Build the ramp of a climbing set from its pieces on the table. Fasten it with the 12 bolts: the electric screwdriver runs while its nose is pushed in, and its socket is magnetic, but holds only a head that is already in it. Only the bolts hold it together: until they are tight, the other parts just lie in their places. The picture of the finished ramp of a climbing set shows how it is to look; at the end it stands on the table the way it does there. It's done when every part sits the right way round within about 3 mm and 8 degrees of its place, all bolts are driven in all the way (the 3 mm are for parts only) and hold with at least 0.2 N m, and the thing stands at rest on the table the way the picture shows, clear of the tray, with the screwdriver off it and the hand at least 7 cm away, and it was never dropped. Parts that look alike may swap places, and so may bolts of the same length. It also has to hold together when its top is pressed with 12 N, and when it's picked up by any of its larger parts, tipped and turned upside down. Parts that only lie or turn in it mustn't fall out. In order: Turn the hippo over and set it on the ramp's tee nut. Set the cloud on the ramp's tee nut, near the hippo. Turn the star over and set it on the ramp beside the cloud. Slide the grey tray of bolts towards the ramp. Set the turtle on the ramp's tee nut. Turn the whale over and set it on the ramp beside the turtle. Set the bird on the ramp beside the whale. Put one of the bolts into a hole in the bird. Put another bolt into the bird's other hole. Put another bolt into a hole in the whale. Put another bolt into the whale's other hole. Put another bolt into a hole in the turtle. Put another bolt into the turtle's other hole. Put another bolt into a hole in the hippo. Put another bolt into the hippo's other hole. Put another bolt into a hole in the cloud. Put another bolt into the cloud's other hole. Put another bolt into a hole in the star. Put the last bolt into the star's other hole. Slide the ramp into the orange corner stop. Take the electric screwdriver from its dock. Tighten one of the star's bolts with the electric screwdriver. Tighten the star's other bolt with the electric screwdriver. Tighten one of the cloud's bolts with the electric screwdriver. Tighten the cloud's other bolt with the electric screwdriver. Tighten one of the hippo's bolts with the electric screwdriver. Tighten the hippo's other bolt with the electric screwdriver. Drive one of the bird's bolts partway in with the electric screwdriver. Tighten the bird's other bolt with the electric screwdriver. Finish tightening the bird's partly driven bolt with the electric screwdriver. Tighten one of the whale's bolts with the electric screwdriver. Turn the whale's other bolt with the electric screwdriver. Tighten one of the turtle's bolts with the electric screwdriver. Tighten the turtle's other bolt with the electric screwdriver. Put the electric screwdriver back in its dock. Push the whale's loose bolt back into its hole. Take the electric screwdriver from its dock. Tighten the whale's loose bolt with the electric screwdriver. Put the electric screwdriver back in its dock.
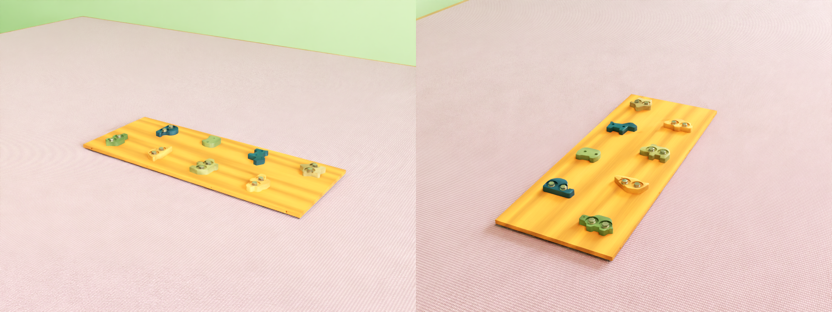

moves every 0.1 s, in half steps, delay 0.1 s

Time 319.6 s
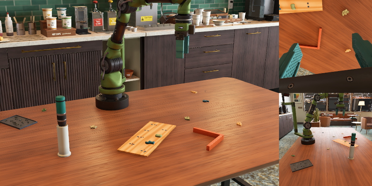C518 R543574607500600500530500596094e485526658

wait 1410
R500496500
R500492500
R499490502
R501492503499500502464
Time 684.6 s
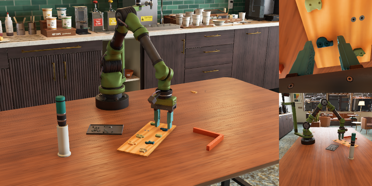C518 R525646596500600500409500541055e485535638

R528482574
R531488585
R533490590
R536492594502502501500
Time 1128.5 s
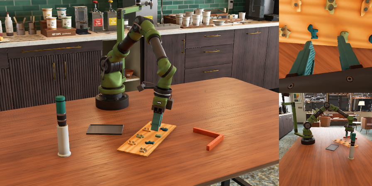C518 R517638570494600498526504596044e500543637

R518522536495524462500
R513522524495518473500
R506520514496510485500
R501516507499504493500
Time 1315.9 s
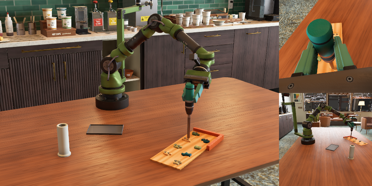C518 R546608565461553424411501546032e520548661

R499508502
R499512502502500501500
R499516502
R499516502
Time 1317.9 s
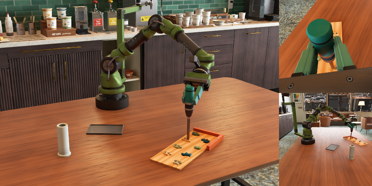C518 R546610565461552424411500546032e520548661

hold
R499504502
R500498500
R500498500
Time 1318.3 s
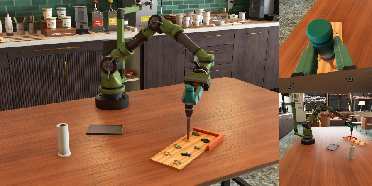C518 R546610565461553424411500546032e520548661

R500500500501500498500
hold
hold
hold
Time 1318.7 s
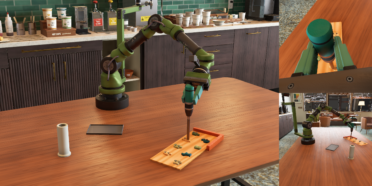C518 R546610565461553424411501546032e520548661

hold
hold
hold
hold
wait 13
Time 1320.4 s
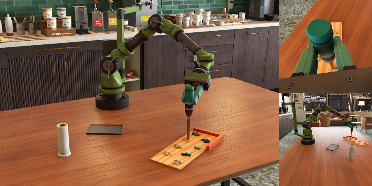C518 R546610565461553424411501546032e520548661

hold
hold
hold
hold
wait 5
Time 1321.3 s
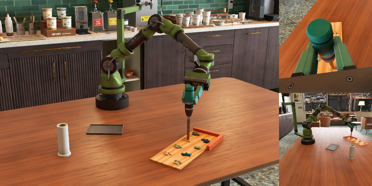C518 R546610565461553424411501546032e520548661

hold
hold
hold
hold
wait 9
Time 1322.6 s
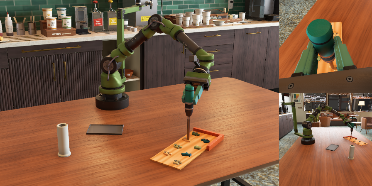C518 R546610565461553424411501546032e520548661

hold
hold
hold
hold
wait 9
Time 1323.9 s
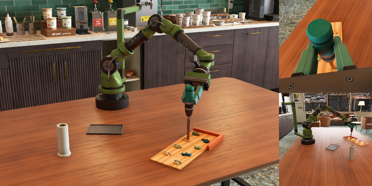C518 R546610565461553424411501546032e520548661

hold
hold
hold
hold
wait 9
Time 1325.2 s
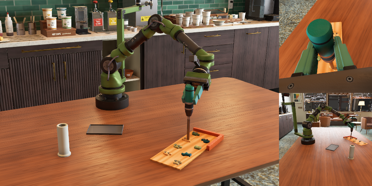C518 R546610565461553424411501546032e520548661

hold
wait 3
R501500503497500501500
R504502506496500503500
R510504516490500506500
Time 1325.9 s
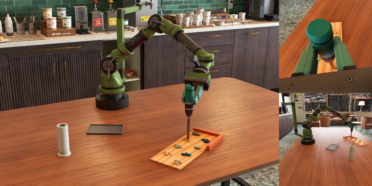C518 R546610565461552424411500546032e520548661

R520504528482500513500
R527506536476500517500
R530508539473500518500
R531510540473500518500
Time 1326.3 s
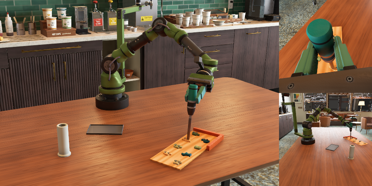C518 R550610570457538418411498546032e526553667

R530512539473500518500
R529516537474500516500
R525516535477500515500
R519510525484498510500
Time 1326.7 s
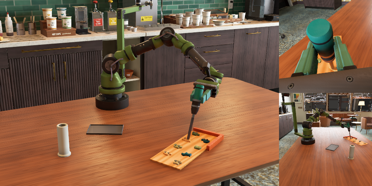C518 R556612578452512413412494547032e534567676

R511498510494498504500
R502486496502500496500
R492480489507500495500
R485474481513500491500
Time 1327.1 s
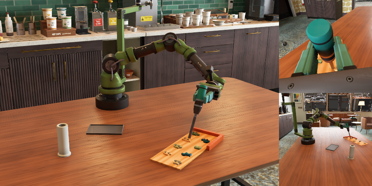C518 R558612581453505412412494547032e535569678

R478468473520500487500
R470472471524500483500
R467484472524498483500
R467490472522498482500
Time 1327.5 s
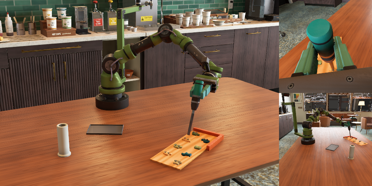C518 R553606575455524414411496546032e528555673

R468492471524500483500
R468494471524500483500
R468498471524498483500
R479500479517498488500
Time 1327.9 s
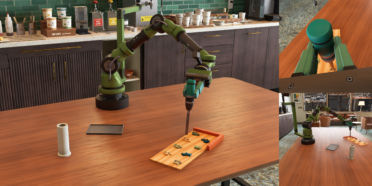C518 R545605569460545420411500545032e519545666

R491500491507500495500
hold
R499500502
hold
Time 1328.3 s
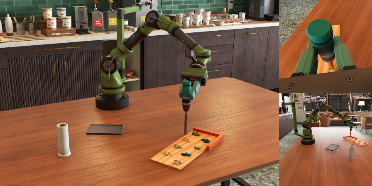C518 R543606567462552423411501545032e517544664

hold
hold
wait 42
R498506499
R498516499
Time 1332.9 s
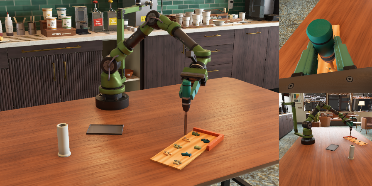C518 R543606567462551423411501545032e517544664

R498518499
R499514502
R498512504
R499510502
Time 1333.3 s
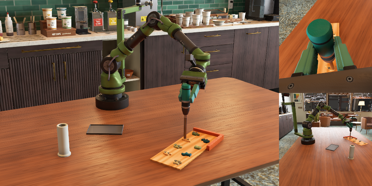C518 R543609567462551423410501545032e518545664

hold
hold
R497508501
R497510501
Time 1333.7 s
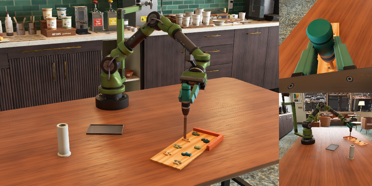C518 R543610567462551423410501545032e518545664

hold
hold
hold
R499510502
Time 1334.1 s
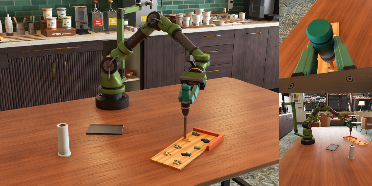C518 R543610567463551423410502544032e518545664

hold
hold
R497510501
hold
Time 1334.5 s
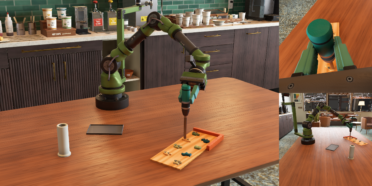C518 R543610568462551423410502544032e519545664

hold
hold
hold
R497510501
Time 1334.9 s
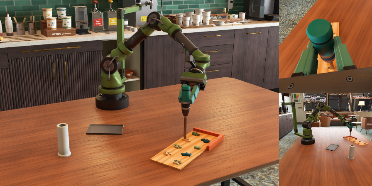C518 R543610568463551423410502544032e519545664

hold
hold
hold
R497510501
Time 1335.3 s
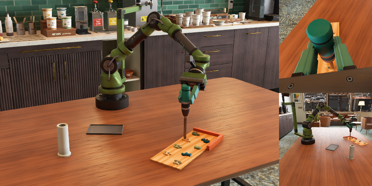C518 R543610568463551423410502544032e519545664

hold
hold
hold
hold
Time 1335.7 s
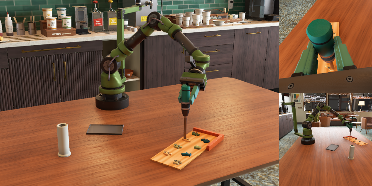C518 R543611568463551423410502544032e519545664

hold
Re497500492
hold
hold
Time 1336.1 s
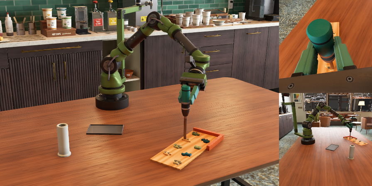C518 R543611568463551423410502544032e518545664

R497510501
hold
hold
hold
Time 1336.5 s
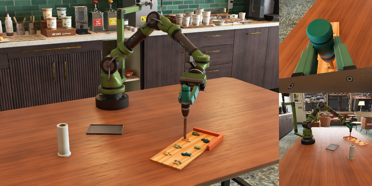C518 R543611568463551422410502544032e518545664

hold
R497510501
hold
hold
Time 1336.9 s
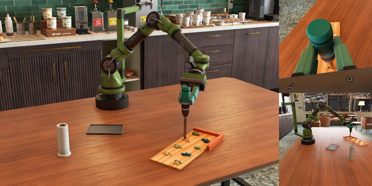C518 R543611568463551422410502544032e518545664

R497510501
hold
hold
hold
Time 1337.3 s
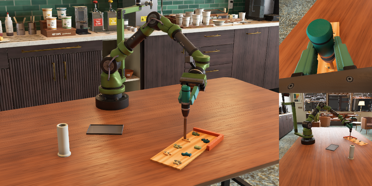C518 R543611568463551422410502544032e518545664

hold
hold
hold
hold
hold
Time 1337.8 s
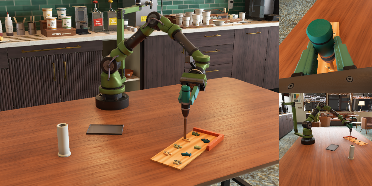C518 R543611568463551422410502544032e518545664

hold
hold
hold
hold
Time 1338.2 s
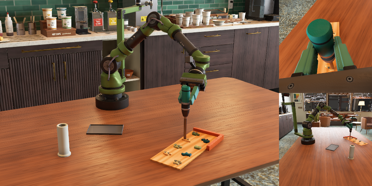C518 R543611568463551422410502544032e518545664

hold
hold
hold
hold
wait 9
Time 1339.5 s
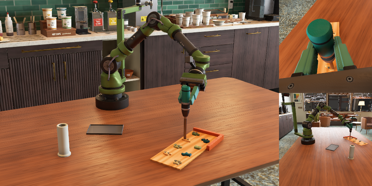C518 R543611568463551422410502544032e518545664

hold
hold
hold
hold
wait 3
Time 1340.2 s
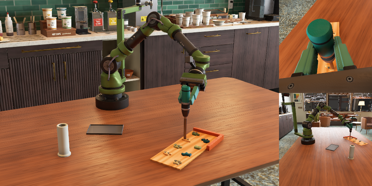C518 R543611568463551422410502544032e518545664

hold
hold
hold
hold
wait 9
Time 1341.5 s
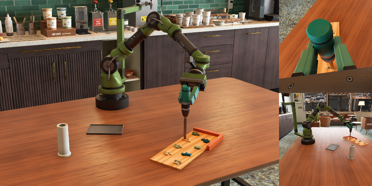C518 R543611568463551422410502544032e518545664

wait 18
R500506504499500502500
R502498505496502503500
R509498513490502506500
R520502523483500512500
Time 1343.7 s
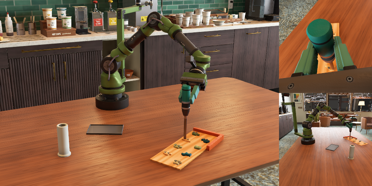C518 R544610569461547421411501545032e520546665

R529504532476500517500
R531506536473500518500
R532510538473500518500
R530512538471498517500
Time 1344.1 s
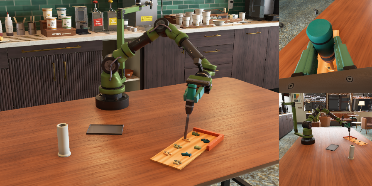C518 R550611576455524414411496546032e529557674

R528516538472498515500
R525518535475498514500
R518512527481498511500
R509500513
